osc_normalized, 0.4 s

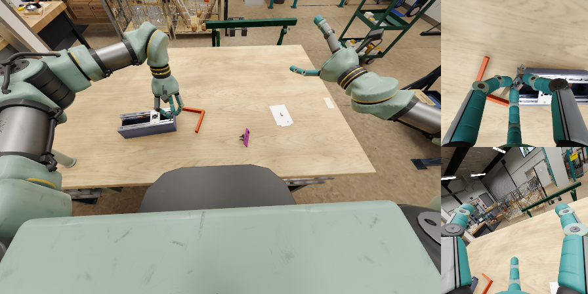R 596 -336 316, 95 31 4, 17 -43 -89, 142, tips 0 -82 146, 71 41 146, -71 41 147. L 518 169 120, -18 2 -98, -65 75 13, 20, tips 0 25 146, 11 -7 145, -14 -9 146. Base. Camera 92 -5 572, 49 -2 -87, -5 -100 0

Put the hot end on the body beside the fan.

[0.000, 0.000, 0.000, 0.000, 0.000, 0.000, -1.00, 0.000, 0.000, 0.000, 0.000, 0.000, 0.000, 0.000, 0.000, 0.000, 0.061, 0.122, 0.048, 0.377, -0.091, 0.229, 0.78, 0.000, 0.000, 0.000, 0.000, 0.000, 0.000, 0.000, 0.000, 0.000, 0.000, 0.000, 0.000]
